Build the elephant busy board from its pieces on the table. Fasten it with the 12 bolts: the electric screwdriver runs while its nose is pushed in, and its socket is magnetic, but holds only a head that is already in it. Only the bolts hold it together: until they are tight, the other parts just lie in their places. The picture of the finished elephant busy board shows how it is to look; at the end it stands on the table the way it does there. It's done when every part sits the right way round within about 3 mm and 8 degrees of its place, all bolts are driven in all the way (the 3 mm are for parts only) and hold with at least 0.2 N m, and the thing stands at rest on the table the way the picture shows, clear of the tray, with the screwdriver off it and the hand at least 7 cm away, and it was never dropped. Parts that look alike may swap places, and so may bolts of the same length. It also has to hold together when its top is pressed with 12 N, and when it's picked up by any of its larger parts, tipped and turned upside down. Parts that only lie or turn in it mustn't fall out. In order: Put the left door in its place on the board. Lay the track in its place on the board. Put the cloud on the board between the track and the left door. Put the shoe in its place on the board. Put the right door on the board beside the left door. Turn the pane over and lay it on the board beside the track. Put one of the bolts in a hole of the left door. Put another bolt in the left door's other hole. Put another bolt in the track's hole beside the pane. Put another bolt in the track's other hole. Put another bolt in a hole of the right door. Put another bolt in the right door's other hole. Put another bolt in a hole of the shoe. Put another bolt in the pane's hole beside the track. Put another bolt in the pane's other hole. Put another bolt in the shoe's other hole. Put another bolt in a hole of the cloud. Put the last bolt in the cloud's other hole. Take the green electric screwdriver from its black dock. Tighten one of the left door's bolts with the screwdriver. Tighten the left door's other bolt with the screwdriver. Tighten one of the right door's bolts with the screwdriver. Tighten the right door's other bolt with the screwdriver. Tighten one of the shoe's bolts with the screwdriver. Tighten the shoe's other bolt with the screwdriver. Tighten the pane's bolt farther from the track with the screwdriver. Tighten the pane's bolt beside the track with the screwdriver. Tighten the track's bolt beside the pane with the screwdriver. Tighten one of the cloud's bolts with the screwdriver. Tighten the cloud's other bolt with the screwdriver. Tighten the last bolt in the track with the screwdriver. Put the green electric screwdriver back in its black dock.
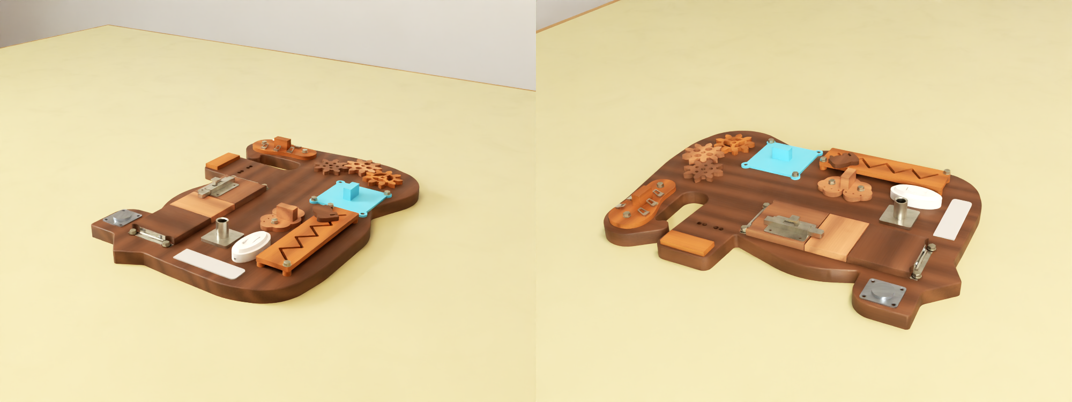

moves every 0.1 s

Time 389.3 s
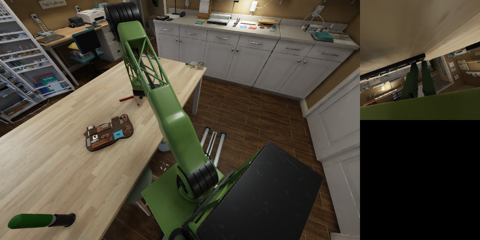C552 R417677493492547588401488497010e443537406

R500502500
hold
hold
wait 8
R500500500500500500490
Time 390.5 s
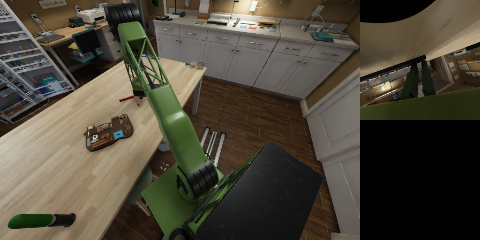C552 R417677493492547588401488497010e442538406

hold
hold
hold
hold
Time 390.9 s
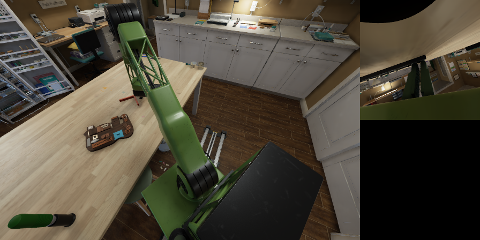C552 R417677493492547588401488497006e442538406

hold
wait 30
R500492500
R500479499
R496473492497502500500
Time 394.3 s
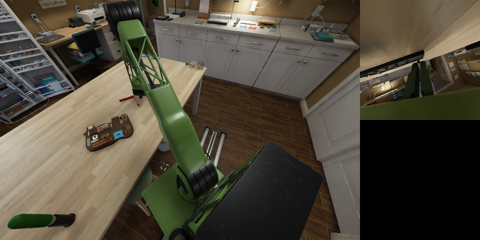C552 R417673493492547588401488497006e444534404

R488478479492505500500
R481488467488507501500
R478496460484509502500
R477501458483510502500
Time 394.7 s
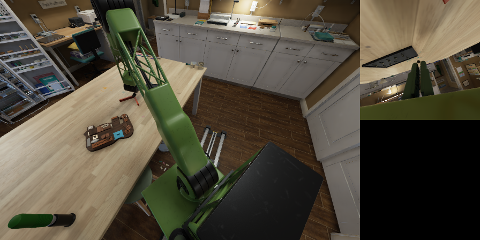C552 R411667481499560580401487508006e440524392

R476502458484509503500
R478503460484508503500
R480503464485508503500
R481502467487508503500
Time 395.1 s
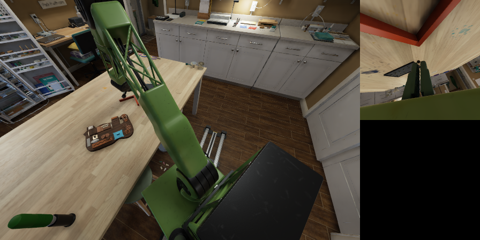C552 R401668464505576565404486524006e434518381

R482502468487507503500
R483501469488506503500
R484502470488506503500
R485502467488506503500
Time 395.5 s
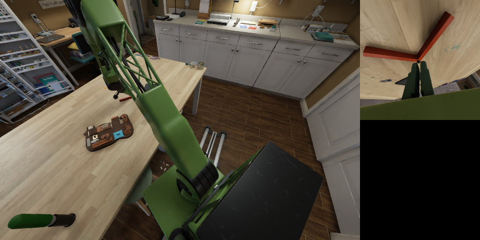C552 R393669451507586550407487535006e431515375

R487502462488507504500
R488501456487507504500
R492501451487507505500
R496502448487506505500
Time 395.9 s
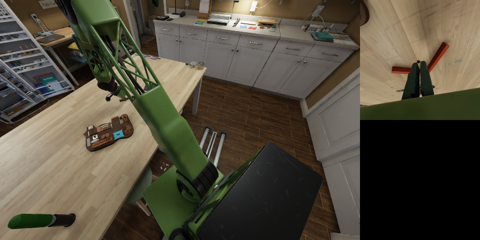C552 R388669433505594534412488547006e430512369

R498502445487506505500
R499501444487506505500
R501500443487506505500
R501501444488506505500
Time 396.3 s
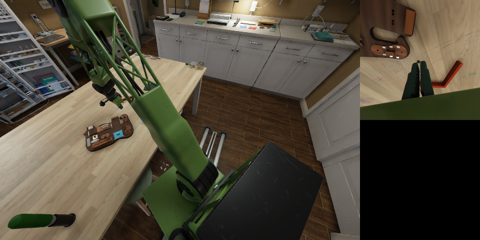C552 R387670410500599517418490556006e431506361

R500501448488506506500
R499500451489505506500
R499501454490505505500
R499500455490505505500
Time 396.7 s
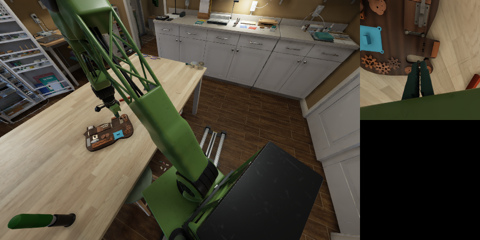C552 R386670389492600502423492564006e431503355

R500500457490504505500
R499500458491504505500
R499500459492504505500
R500500460492504505500
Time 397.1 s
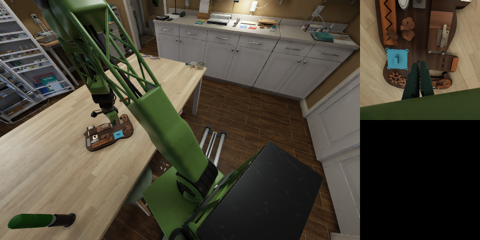C552 R386670371484598491428494569006e431500350

R500500461492503505500
R499500462492503505500
R500505473494502504500
R501511486
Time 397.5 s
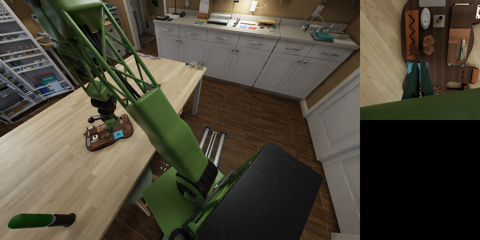C552 R385670358477596484432496573006e429500347

R501510495498500501500
hold
R500500500
hold
